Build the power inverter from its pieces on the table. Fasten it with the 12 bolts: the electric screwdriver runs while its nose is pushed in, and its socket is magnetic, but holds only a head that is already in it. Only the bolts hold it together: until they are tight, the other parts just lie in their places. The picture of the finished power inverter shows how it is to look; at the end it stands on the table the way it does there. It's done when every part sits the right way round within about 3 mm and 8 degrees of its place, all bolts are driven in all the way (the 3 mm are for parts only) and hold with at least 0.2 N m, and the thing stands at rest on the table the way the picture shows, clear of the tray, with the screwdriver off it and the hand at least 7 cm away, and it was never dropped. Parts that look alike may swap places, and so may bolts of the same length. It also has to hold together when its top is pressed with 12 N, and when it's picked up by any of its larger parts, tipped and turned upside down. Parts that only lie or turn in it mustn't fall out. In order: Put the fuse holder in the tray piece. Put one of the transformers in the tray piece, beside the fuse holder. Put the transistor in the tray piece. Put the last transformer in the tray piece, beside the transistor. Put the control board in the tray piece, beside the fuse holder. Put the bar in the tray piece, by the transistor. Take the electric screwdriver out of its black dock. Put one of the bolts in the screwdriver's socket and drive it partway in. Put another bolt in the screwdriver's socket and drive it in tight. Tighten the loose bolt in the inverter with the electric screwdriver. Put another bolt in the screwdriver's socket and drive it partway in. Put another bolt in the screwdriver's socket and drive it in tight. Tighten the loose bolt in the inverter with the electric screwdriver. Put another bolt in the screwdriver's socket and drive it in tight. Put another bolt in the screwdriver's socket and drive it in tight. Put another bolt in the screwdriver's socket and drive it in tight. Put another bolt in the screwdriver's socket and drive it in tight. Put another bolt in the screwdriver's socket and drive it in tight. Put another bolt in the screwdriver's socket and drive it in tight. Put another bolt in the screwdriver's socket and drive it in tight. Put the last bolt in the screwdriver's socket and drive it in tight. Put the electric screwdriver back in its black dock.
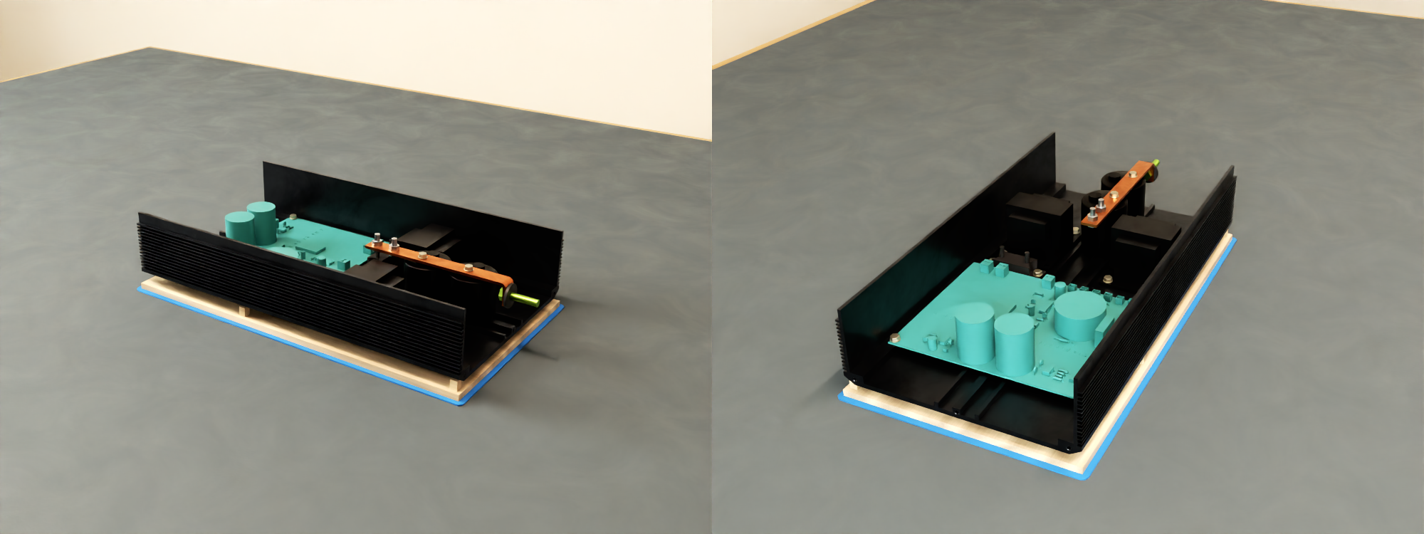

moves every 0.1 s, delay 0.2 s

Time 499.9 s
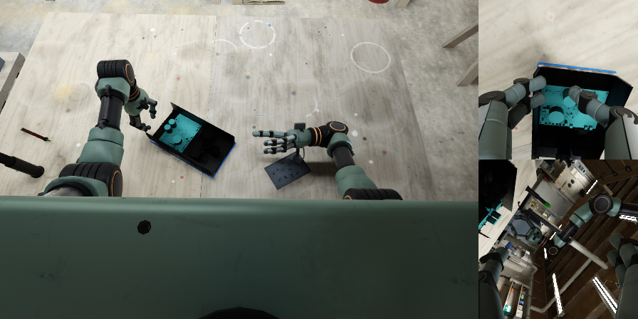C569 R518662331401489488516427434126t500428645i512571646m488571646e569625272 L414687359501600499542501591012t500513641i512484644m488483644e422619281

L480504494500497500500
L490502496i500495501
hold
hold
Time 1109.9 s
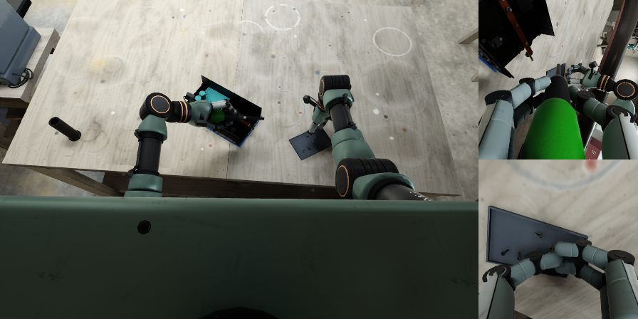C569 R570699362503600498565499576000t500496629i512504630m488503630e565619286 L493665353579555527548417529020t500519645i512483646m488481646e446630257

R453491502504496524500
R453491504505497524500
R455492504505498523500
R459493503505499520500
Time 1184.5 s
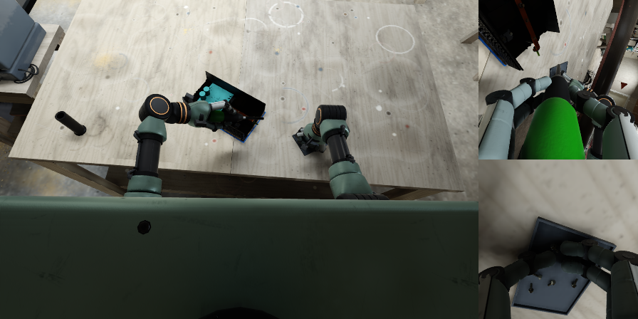C569 R567710349500600508423495564005t500489629i512511631m488510631e565626269 L492665353579555528548417529020t500519645i512484646m488481646e446630256

R499502499t500502500i500498500m500498500
Rt500505500i500495500m500495500
hold
Rt500504501i500496501m500495500
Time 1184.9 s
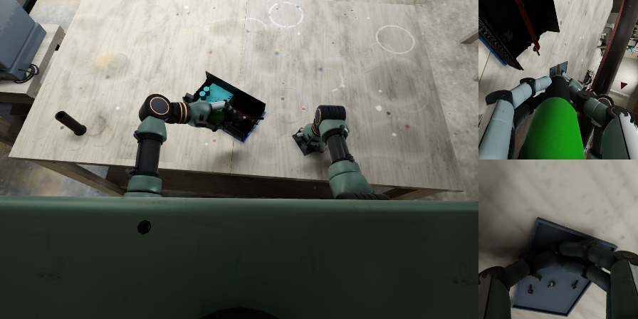C569 R567711350500600508423495564001t500491629i512509630m488509631e565626270 L492665353579555528548417529020t500519645i512484646m488481646e446630257

Rt500501500i500499500m500498499
Rt500503498i500497499m500496498
R501501498t500506496i500495497m500494496
Rt500504498i500496499m500496498
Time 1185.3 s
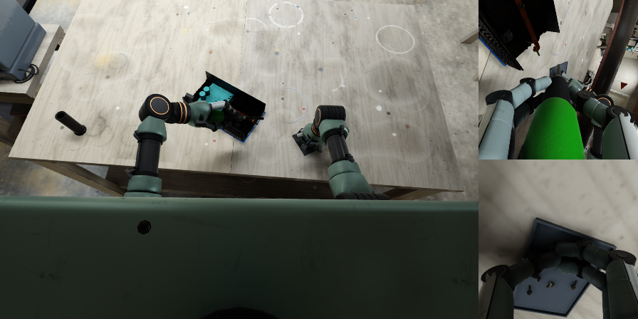C569 R567711350500600508423495564000t500494628i512505629m488505630e565626270 L492665353579555528548417529020t500519645i512484646m488481646e446630257

Rt500501499i500499500m500499499
hold
R500499498
R500496498m500499500
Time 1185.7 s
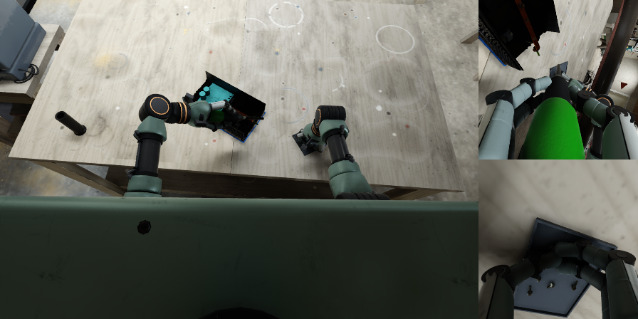C569 R567711350500600508423495564000t500495628i512504629m488504629e565626270 L492665353579555528548417529020t500519645i512484646m488481646e446630256

R500491498
R500485499
R500480499
R501478499
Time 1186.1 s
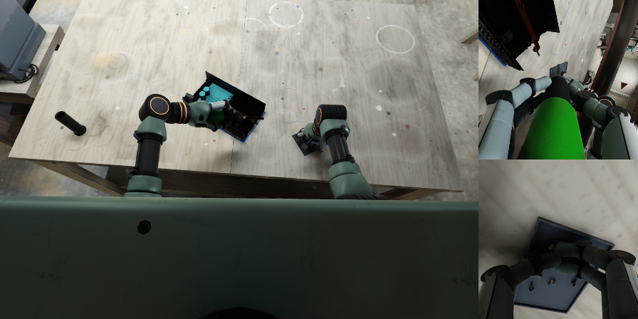C569 R567708349500600508423495564000t500495628i512504629m488504630e565627268 L492665353579555528548417529020t500519645i512484646m488481646e445630256

R501479499
R500487499
hold
hold
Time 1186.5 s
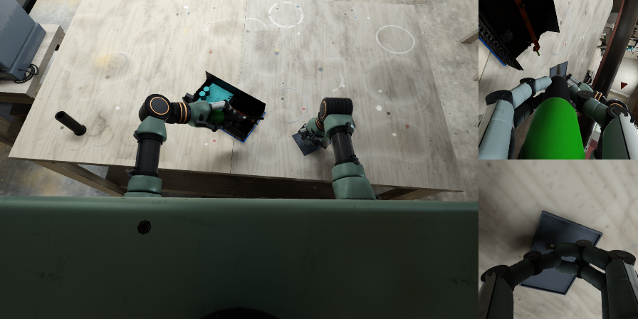C569 R567700349500600508423495564000t500495628i512504629m488504630e565627266 L492665353579555528548417529020t500519645i512484646m488481646e445630256

hold
hold
hold
hold
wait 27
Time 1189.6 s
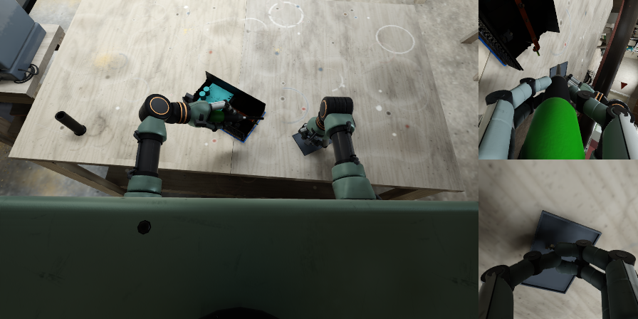C569 R567700349500600508423495564000t500495628i512505629m488504630e565627266 L492665353579555528548417529020t500519645i512484646m488481646e445630256

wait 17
R498498500500501501500
R494497502501506504500
R488496505501514508500
R481495508501523514500
R475494511501530519500
R471493512499534521500
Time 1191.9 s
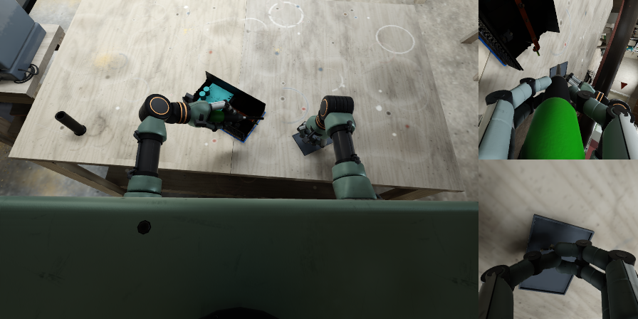C569 R563699351493599509434488574000t500495628i512504629m488504630e566627267 L492665353579555528548417529020t500519645i512484646m488481646e445630256

R469492513497536523500
R469491514495537524500
R471492514493536524500
R471493514491535525500
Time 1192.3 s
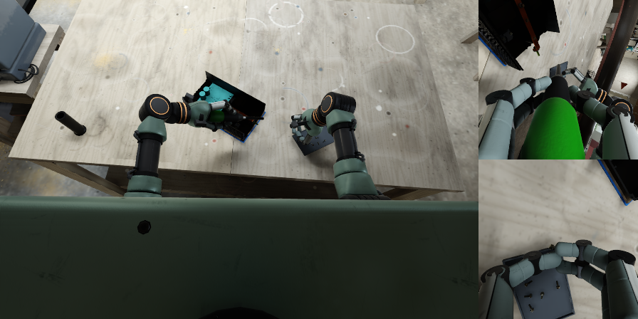C569 R550696357468593517486477596000t500495628i512504629m488504630e566626269 L492665353579555528548417529020t500519645i512484646m488481646e445630256

R471494513490533525500
R474495511490530522500
R479496508491524518500
R487496505494515512500
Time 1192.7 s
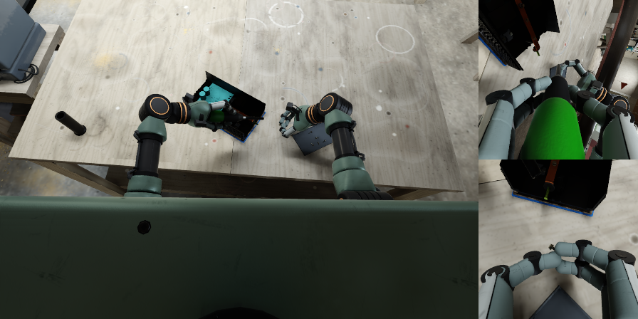C569 R537694364447581527541497591000t500495628i512504629m488504630e565626271 L492665353579555528548417529020t500519645i512484646m488481646e445630256

R493497502497508507500
hold
hold
R500499499500500500500
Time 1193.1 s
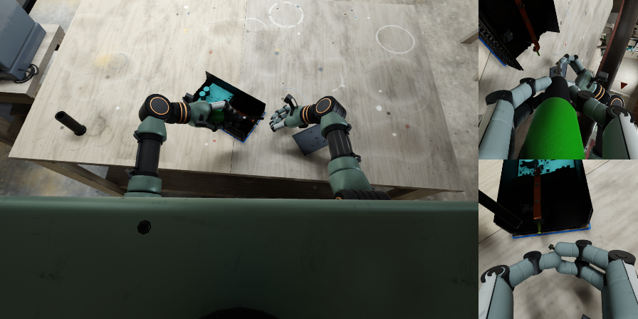C569 R532693366441574532558512581000t500495628i512504629m488504630e564626271 L492665353579555528548417529020t500519645i512484646m488481646e446630256

hold
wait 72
R497497498 L500498499499499500500
R494494497 L500498498498498499500
R490492495500500501500 L500498498497498499500
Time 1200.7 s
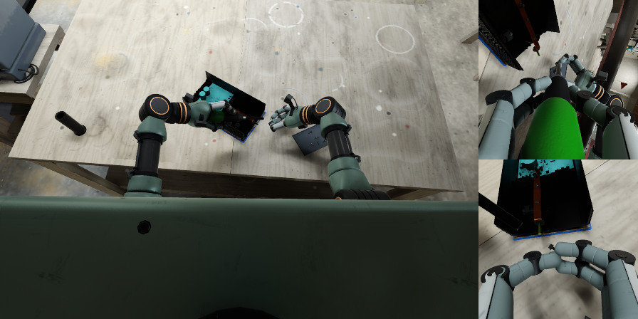C569 R531692366441574532558512581000t500495628i512504629m488504630e564626271 L492665353578555528548417530020t500519645i512484646m488481646e446630256

R487491494 L499499499496498499500
R488491494 L499498499497498499500
R491492496 L499498499498498499500
R495495497
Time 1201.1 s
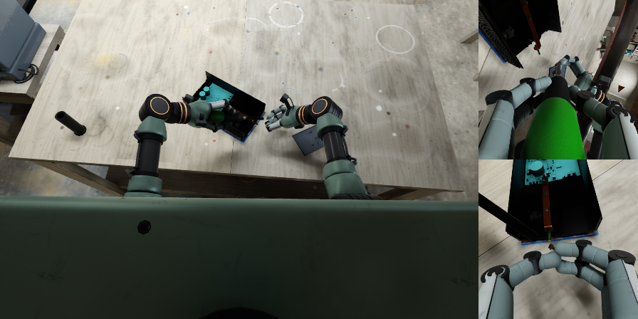C569 R527689364440574531558513581000t500495628i512504629m488504630e561627268 L492665353579555528545418535020t500519645i512484646m488481646e446630256

R497496498500499501500
hold
L500499499
hold
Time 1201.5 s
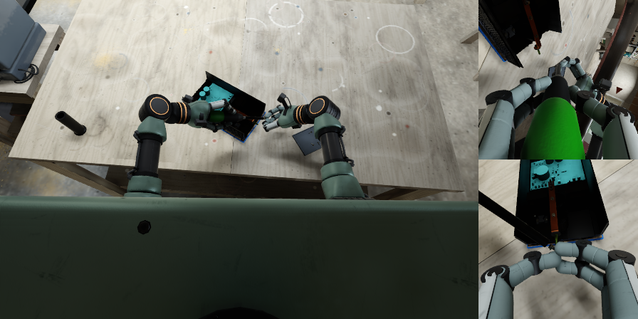C569 R525688364440573531557513581000t500495628i512504629m488504630e560627267 L492665353579555528545418536020t500519645i512484646m488481646e446630256

hold
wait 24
R499499499
R498499498
R497498498
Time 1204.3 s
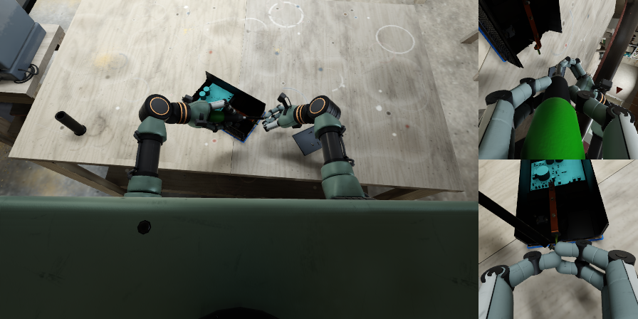C569 R525688364439573531557513581000t500495628i512504629m488504630e560627267 L492665353579555528545418536020t500519645i512484646m488481646e446630256

L500498499499500500500
hold
R499499498 L500498499498499499500
L500499499498498499500
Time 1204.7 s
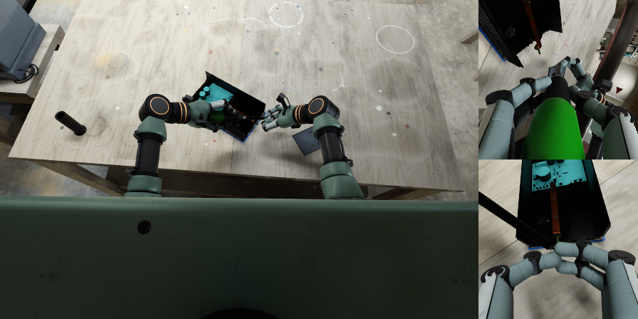C569 R524688363439573531557513581000t500495628i512504629m488504630e560627267 L492665353579555528545418537020t500519645i512484646m488481646e446630257

R498499499 L500498499498498499500
R499499499 L500498499498499499500
L500498499498499499500
R500498499 L500498499498498499500
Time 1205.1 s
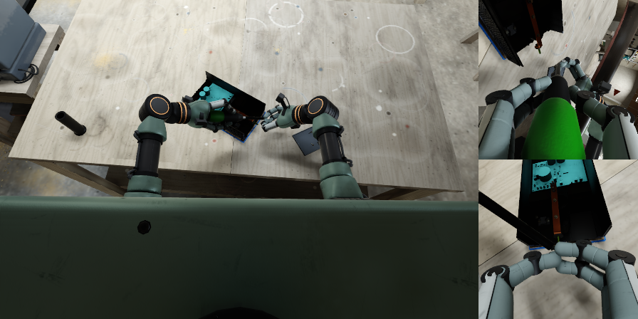C569 R524688363439573531557513581000t500495628i512504629m488504630e559627267 L492665353579555528542419541020t500519645i512484646m488481646e445630257

L500498499498498499500
R500497498 L500498499498499499500
L500499499498499499500
R500498499 L500499499497498499500
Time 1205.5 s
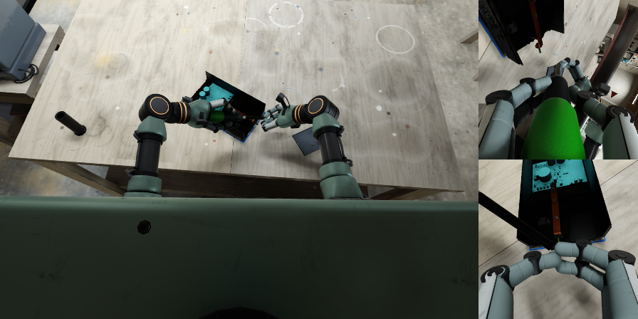C569 R524687363439573531557513581000t500495628i512505629m488504630e559627267 L492665353579555528540420544020t500519645i512484646m488481646e445630257

L500499499497498499500
L500498499498499499500
R499499499 L500499498498499499500
L499499498498498499500i500526487
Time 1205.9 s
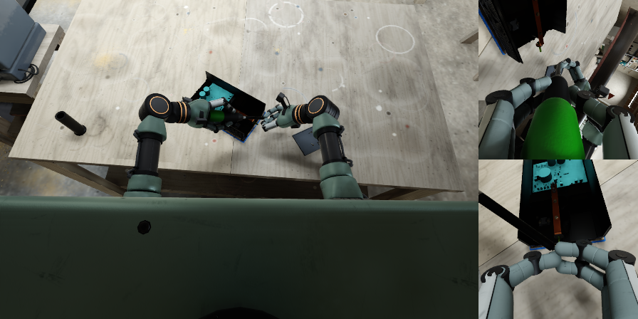C569 R524687363439573531557513581000t500495628i512505630m488504630e559627267 L492665353579555527538421548020t500519645i512484646m488481646e445630257

R498499499t500501500 L499499498498498500500
L500498499
hold
hold
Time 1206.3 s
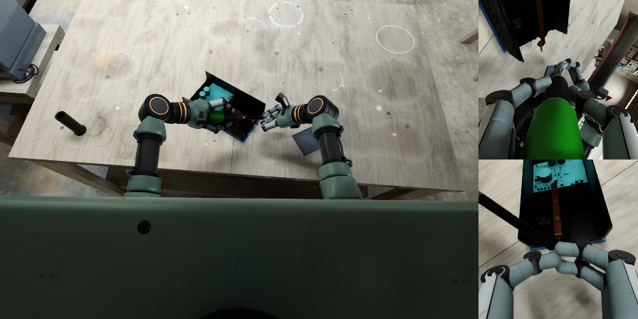C569 R523687363439573531557513581000t500495628i512505630m488504630e559627267 L492665353579555528537422551020t500519645i512484646m488481646e445630257

Ri500498499
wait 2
Rt500502499
hold
R501499499t500501500i500499500
R502500499
R502500500m500499500
R502500500t500501500
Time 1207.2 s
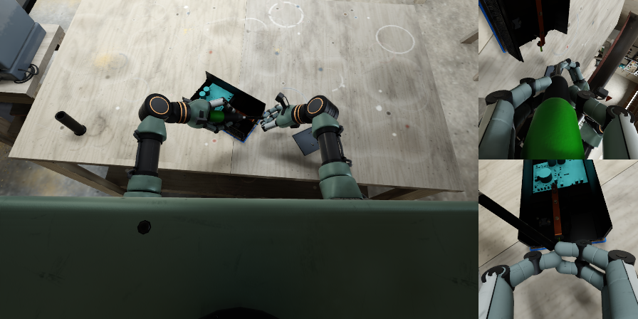C569 R523687363439573531557513581000t500495629i512504630m488504630e559627267 L492665353579555528537422551020t500519645i512484646m488481646e446630257

R503501500t500500501m500499500
Rm500500499
hold
Rt500500499
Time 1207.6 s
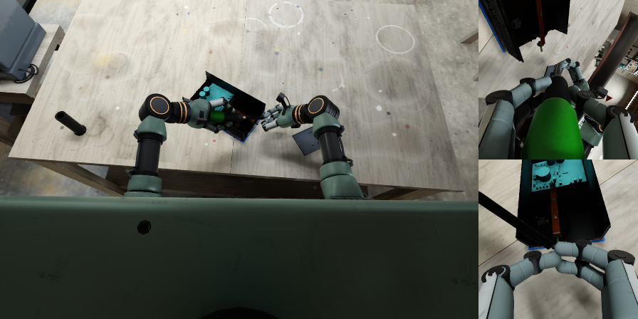C569 R525688364440573531557513581000t500494629i512504630m488504631e560627267 L492665353578555528537422551020t500519645i512484646m488481646e446630257

Rm500499500
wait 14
R500500499i500500501
Rt500499501i500502501m500502500 L498497498
Rt500495501i500505501m500505500 L496495497
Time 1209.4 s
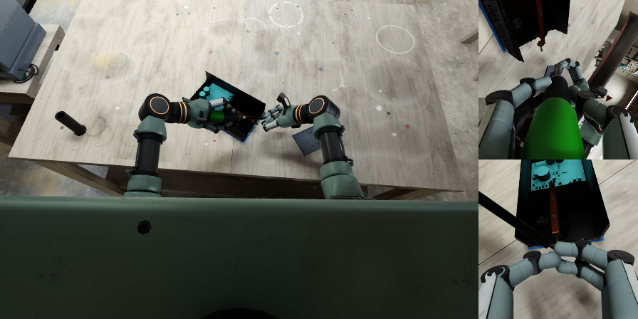C569 R524688364439573531557513581000t500494629i512504630m488504630e560627267 L492665353578555528537422551020t500519645i512484646m488481646e445630257

Rt500493501i500508500m500508500 L492492498
Rt500494500 L487488499499501502500
L480480505498502507500
L473474513498503513500
